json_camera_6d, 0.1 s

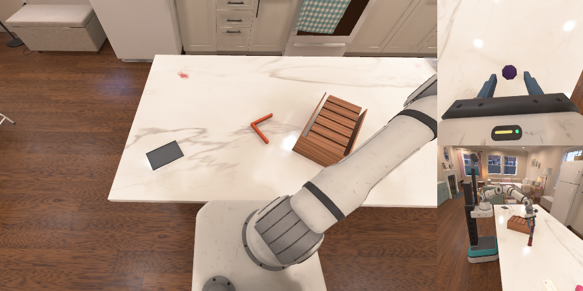R 825 -156 727, 35 36 87, 42 77 -48, 58. Base. Head 0 58. Camera 759, 0 -53 -85
{"arm": {"position": [0.825, -0.156, 0.727], "rotation": [0.838, -0.532, -0.117, 0.420, 0.767, -0.485], "gripper": 0.058}, "base": [0.000, 0.000, 0.000], "head": [0.001, 1.010]}

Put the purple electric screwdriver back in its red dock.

{"arm": {"position": [0.817, -0.170, 0.698], "rotation": [0.839, -0.532, -0.116, 0.420, 0.768, -0.484], "gripper": 0.059}, "base": [0.000, 0.000, 0.000], "head": [0.001, 1.010]}
